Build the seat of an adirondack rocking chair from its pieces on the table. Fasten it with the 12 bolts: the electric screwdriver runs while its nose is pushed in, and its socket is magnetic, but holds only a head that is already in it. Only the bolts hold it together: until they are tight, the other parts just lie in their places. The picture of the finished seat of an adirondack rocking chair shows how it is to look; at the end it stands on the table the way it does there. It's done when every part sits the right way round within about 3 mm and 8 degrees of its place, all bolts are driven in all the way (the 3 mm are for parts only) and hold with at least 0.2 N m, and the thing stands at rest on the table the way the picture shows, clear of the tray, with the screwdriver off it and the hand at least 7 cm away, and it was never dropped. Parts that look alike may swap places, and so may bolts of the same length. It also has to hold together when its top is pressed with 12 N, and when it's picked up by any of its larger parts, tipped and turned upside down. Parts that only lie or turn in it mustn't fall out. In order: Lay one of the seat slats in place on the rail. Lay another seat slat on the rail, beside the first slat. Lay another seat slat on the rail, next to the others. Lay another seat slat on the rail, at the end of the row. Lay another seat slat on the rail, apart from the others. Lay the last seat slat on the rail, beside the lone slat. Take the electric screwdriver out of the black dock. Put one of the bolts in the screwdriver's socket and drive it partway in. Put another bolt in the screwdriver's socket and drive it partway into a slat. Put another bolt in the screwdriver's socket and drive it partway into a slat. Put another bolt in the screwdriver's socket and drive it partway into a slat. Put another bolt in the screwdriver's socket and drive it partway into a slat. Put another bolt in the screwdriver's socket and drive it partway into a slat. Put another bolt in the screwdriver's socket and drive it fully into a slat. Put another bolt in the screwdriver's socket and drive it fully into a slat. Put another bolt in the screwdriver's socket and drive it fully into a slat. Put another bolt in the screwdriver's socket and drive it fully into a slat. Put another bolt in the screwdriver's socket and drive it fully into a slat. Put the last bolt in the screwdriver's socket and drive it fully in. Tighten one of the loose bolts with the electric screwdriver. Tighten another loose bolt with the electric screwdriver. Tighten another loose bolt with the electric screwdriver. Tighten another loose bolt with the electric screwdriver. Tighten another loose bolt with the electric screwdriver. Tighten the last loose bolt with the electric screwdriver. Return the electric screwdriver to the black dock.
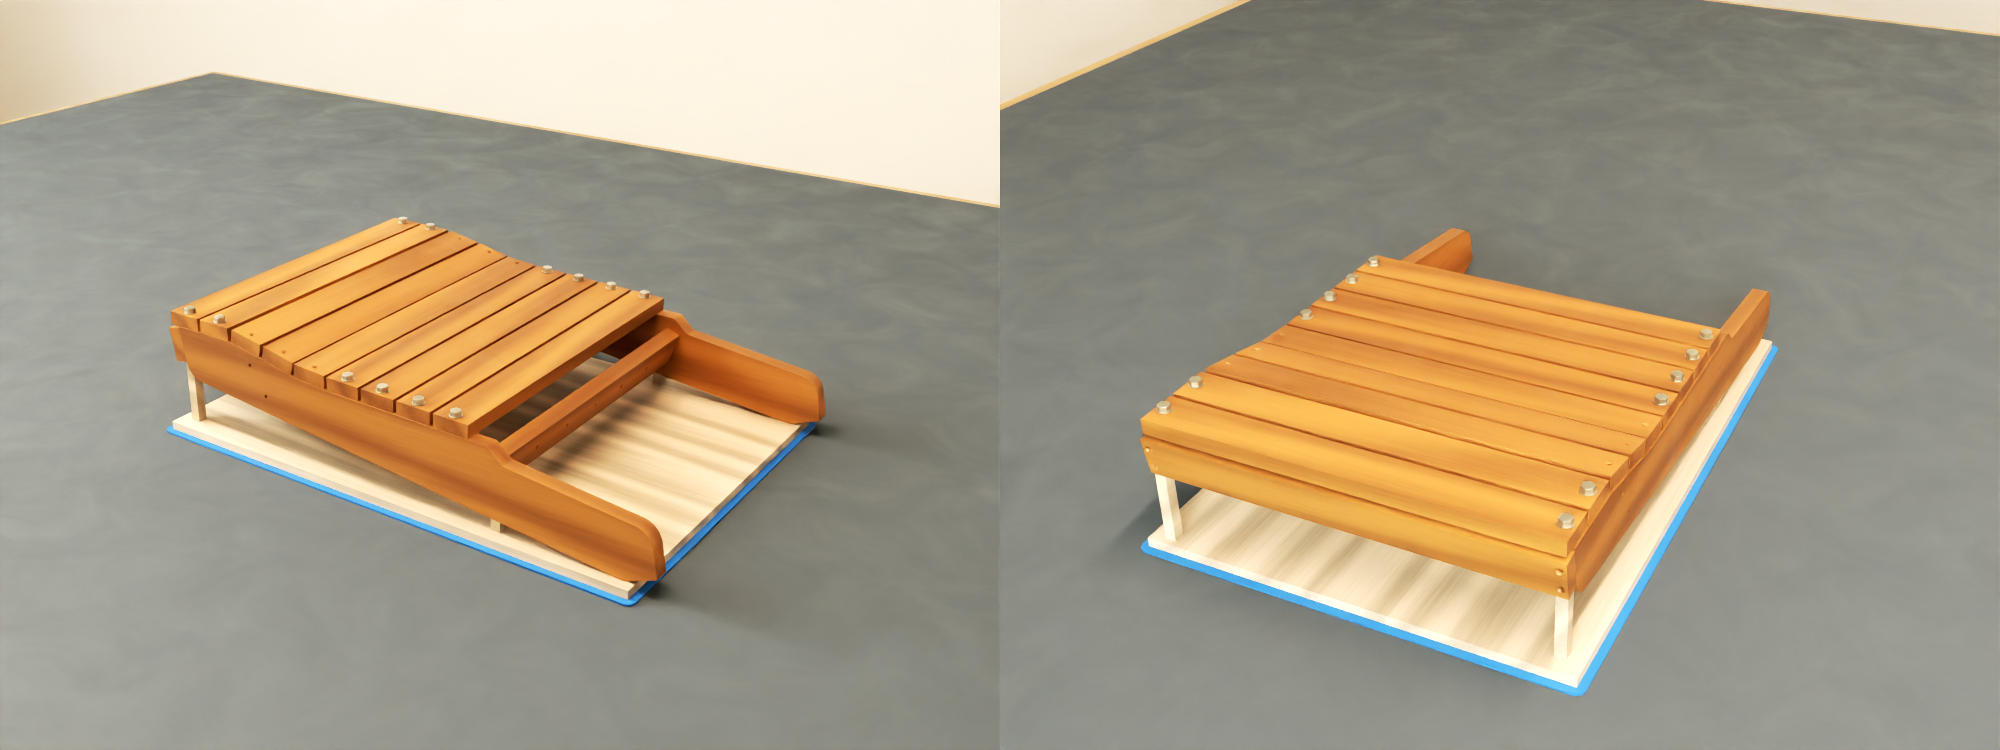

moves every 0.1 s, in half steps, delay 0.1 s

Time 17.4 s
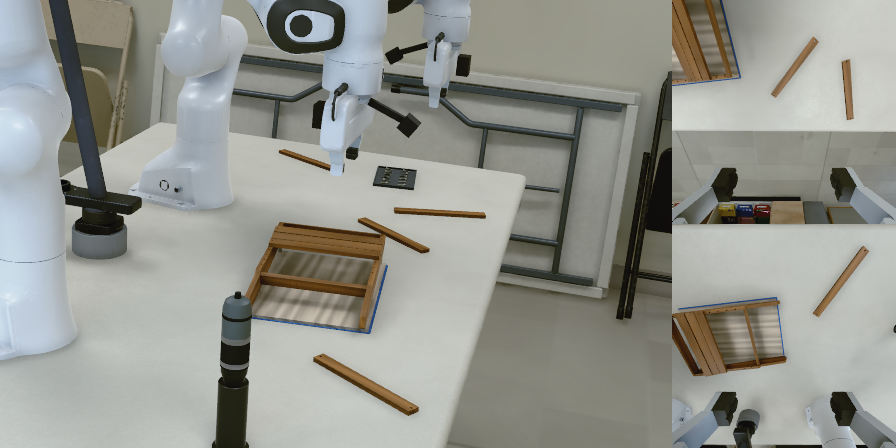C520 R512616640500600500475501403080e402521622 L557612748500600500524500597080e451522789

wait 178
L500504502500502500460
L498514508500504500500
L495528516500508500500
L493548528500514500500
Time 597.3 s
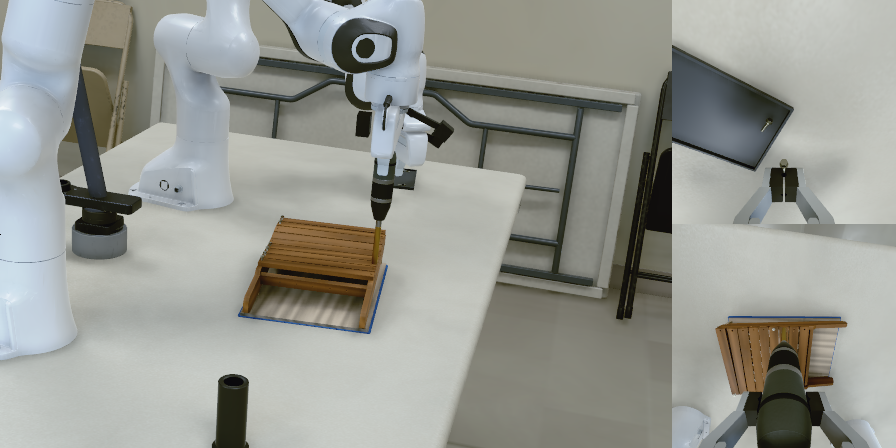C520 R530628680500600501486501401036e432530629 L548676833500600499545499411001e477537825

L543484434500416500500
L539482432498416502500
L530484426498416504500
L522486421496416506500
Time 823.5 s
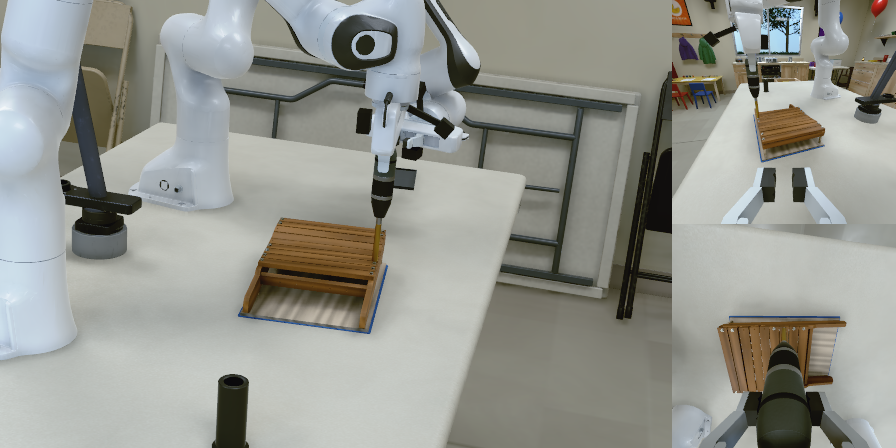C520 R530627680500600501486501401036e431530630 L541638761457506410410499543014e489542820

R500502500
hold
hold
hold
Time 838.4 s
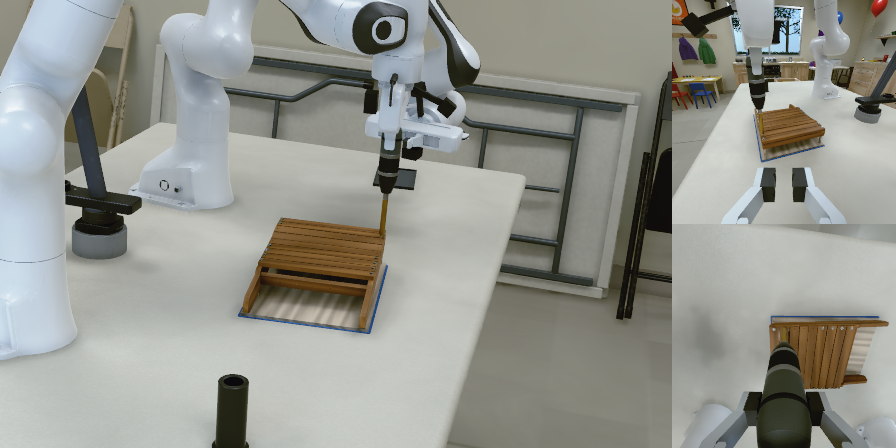C520 R534625709501600501487501401036e442538638 L541638761457506410410499543014e489542820

hold
R500508500
R500510500
hold
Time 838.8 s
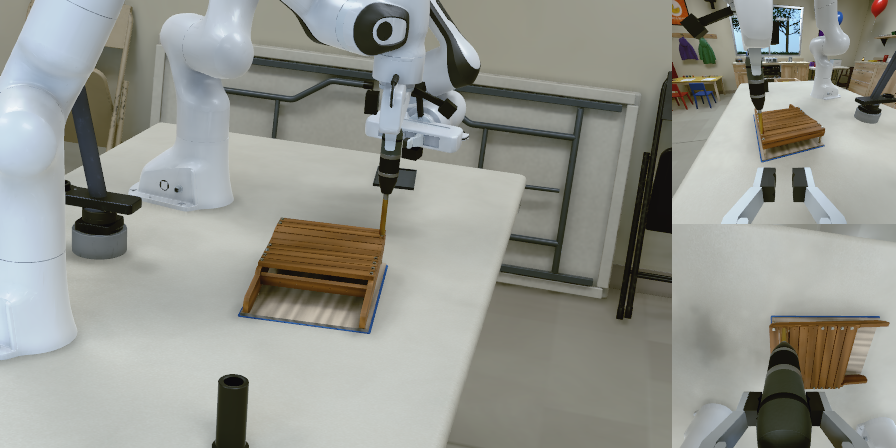C520 R534625709501600501486501401036e442538638 L541638761457506410410499543014e489542820

hold
hold
hold
hold
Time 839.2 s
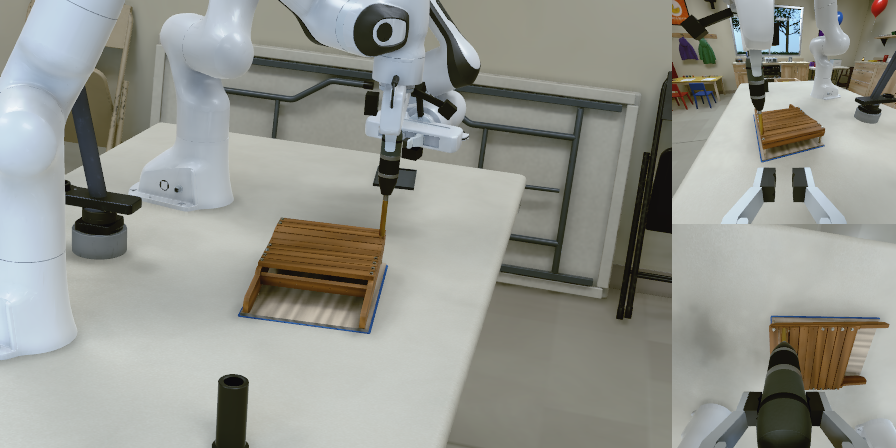C520 R534625709501600501487501401036e443538638 L541638761457506410410499543014e489542820

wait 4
R500502498
R500498498
hold
hold
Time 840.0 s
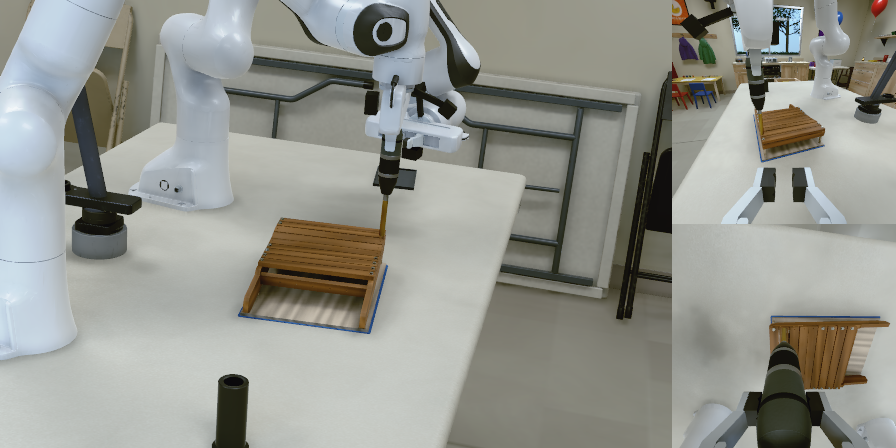C520 R534625708501600501487501401036e442538638 L541638761457506410410499543014e489542820

hold
hold
hold
hold
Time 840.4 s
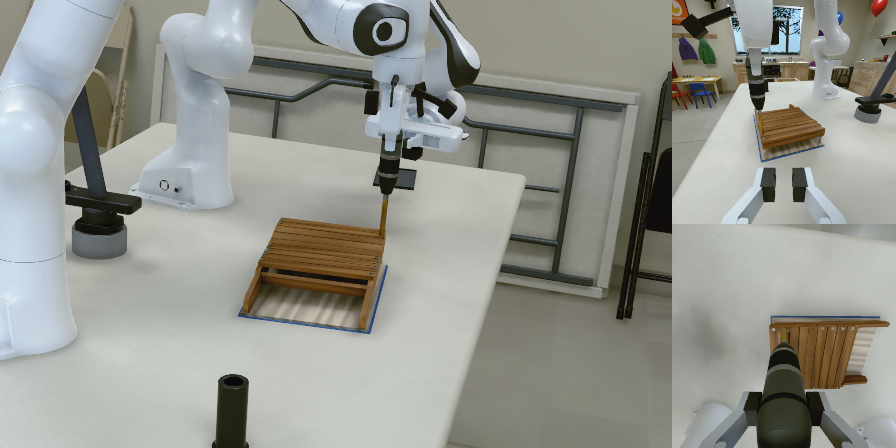C520 R534625708501600501487501401036e442538638 L541638761457506410410499543014e489542820

hold
R500494500
R500484500
R500476508
R503472518
R501484524
R503494524
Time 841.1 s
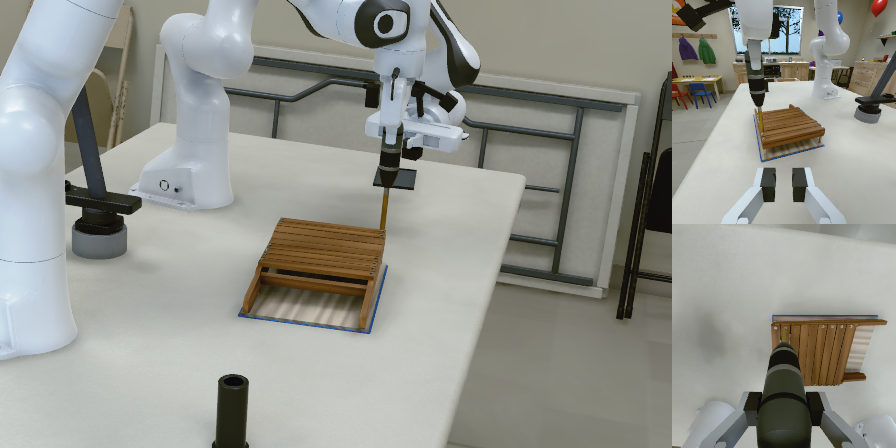C520 R534622710500600501486501401036e442538639 L541638761457506410410499543014e489542820

R503498520
R501500512
R502496506
hold
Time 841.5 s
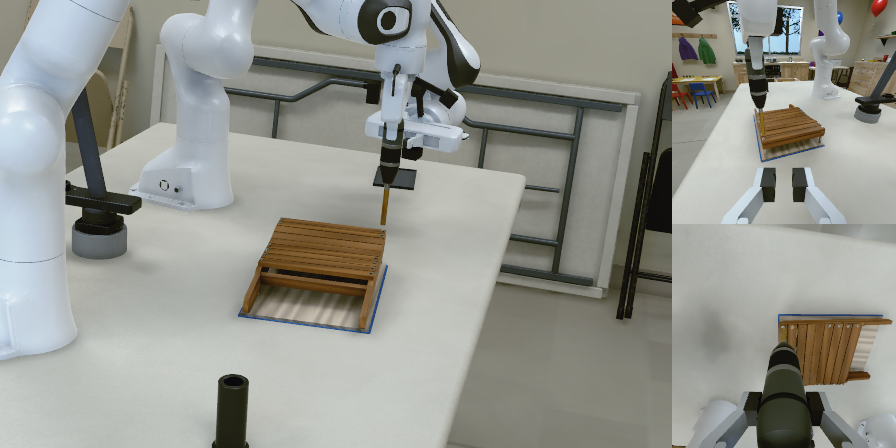C520 R535622714500600500486500401036e444540641 L541638761457506410410499544014e489542819

R500498500
hold
hold
hold
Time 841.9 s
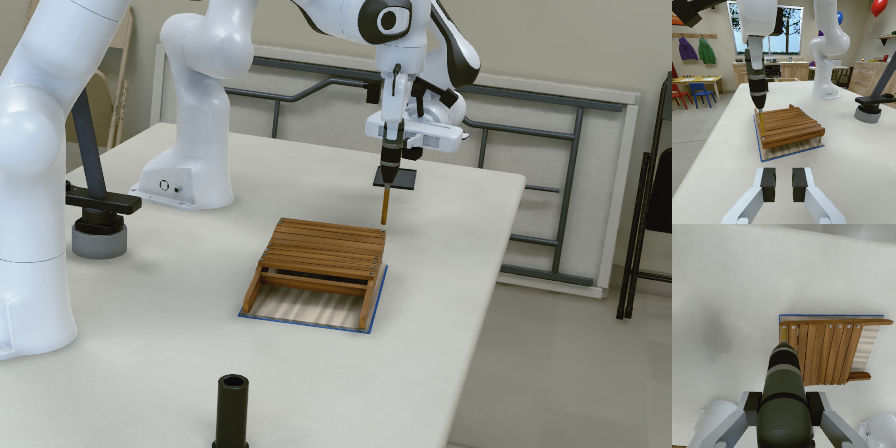C520 R535621714501600501486501401036e444540641 L541638761457506410410499543014e489542820

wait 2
R500500500
R500504500
R500508500
R500510500
R500508500
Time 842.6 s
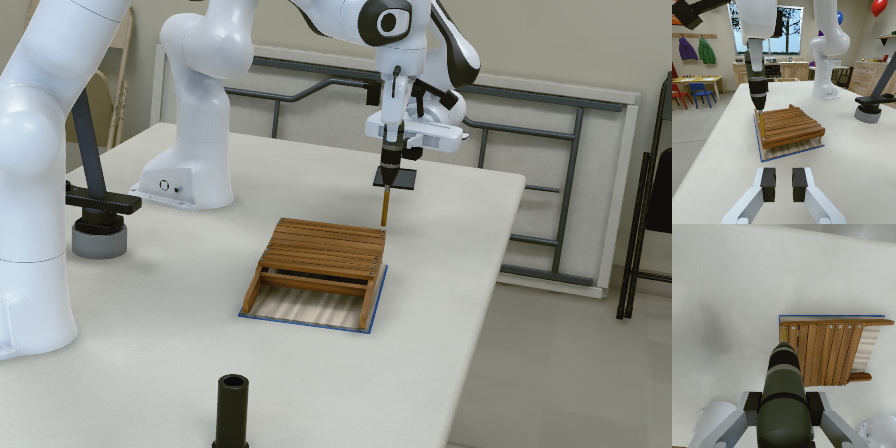C520 R535623714501600501486501401036e444540641 L541638761457506410410499543014e489542820

R500506500
R500502500
R500502500
R500502500
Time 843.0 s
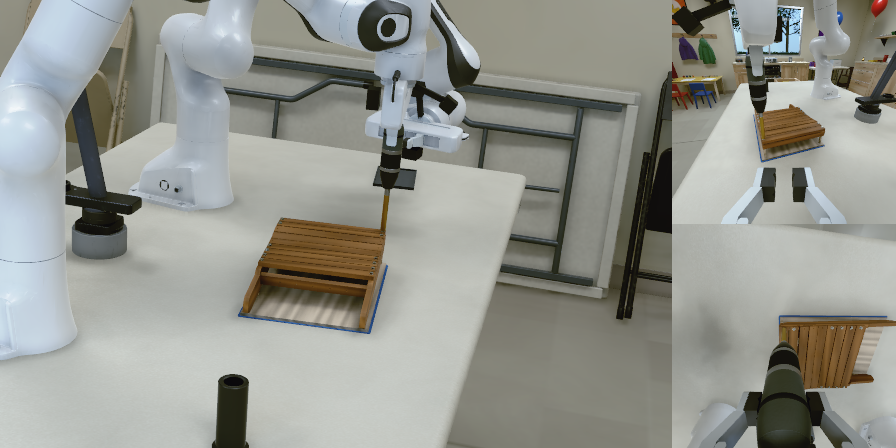C520 R535625714500600501486501401036e445540641 L541638761457506410410499543014e489542820

hold
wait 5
R500500500
R500502500
R500506500
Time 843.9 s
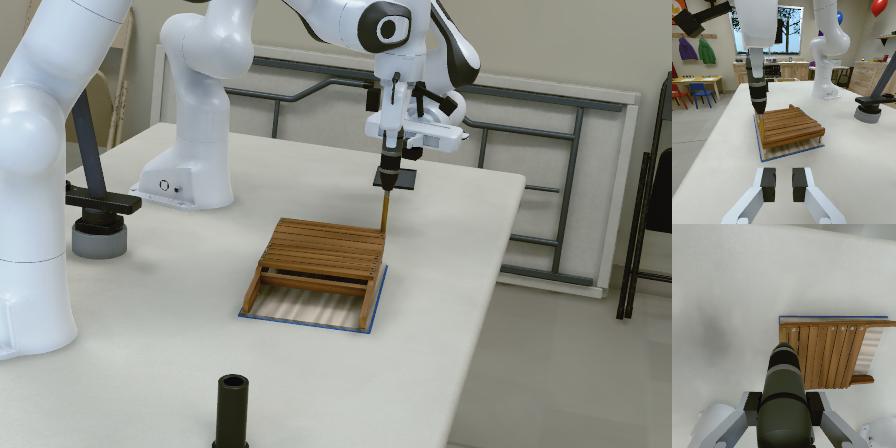C520 R535625714501600501486501401036e445540641 L541638761457506410410499543014e489542820

R500510500
R500510500
hold
hold
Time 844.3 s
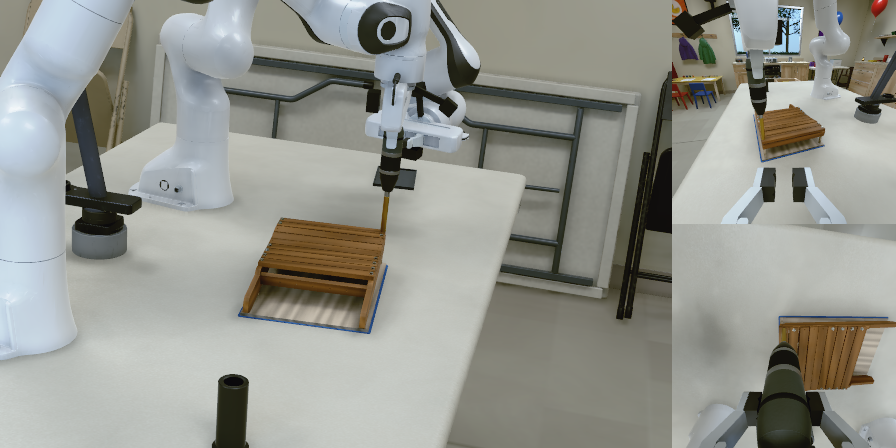C520 R535626714500600500488500401036e445541641 L541638761457506410410499543014e489542820

hold
R500504500
R500498500
R498496500
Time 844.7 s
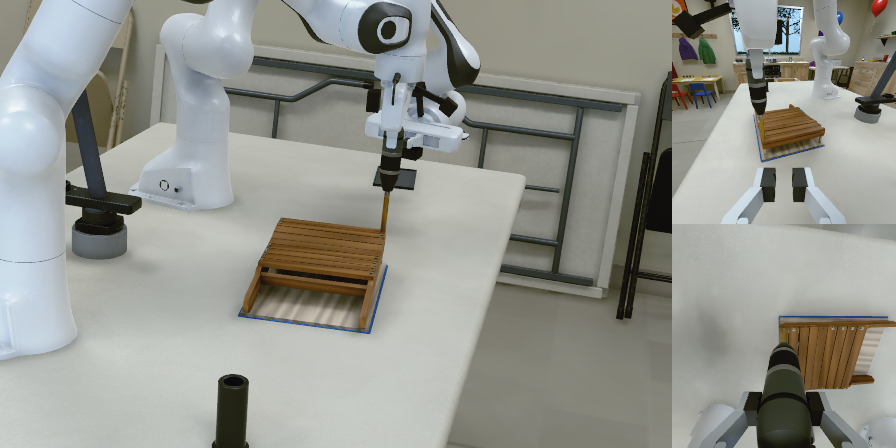C520 R535625714500600500487501401036e445541641 L541638761457506410410499543014e489542820

hold
hold
hold
hold
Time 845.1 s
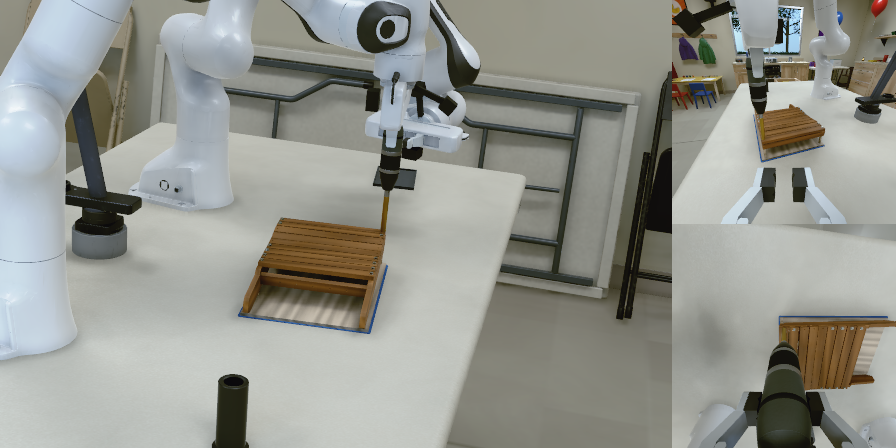C520 R535625714501600501486501401036e445540641 L541638761457506410410499543014e489542820

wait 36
R500498500
R502488500
R500476498
R495460480
R488456457
R478460429
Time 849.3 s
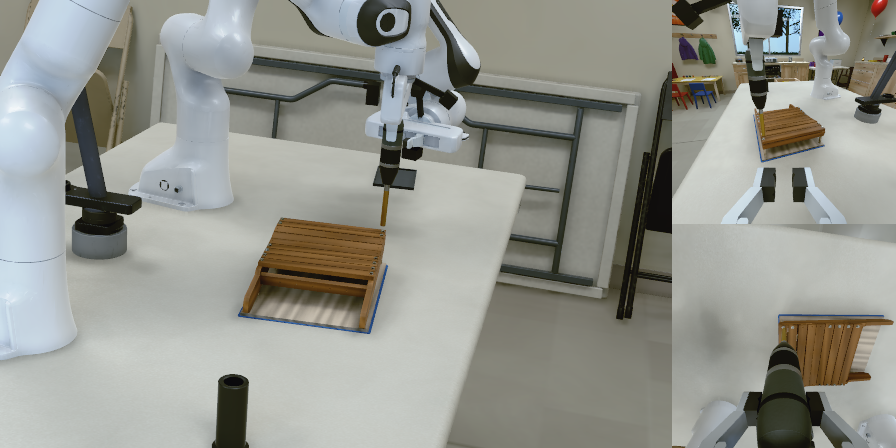C520 R534621713501600501487501401036e443539640 L541638761457506410410499544014e489542819

R469466413
R469472403
R469480397
R469486395
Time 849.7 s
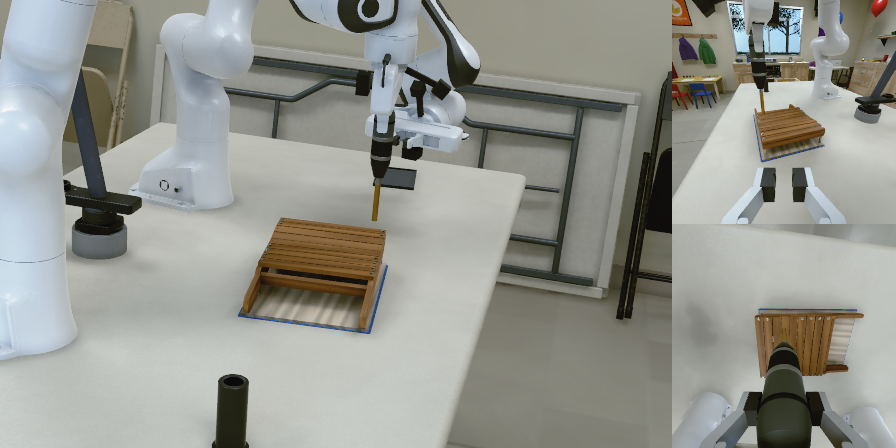C520 R528614696501600501487501401036e430530633 L541638761457506410410499543014e489542820

R469490397
R471494397
R471496395
R469496397
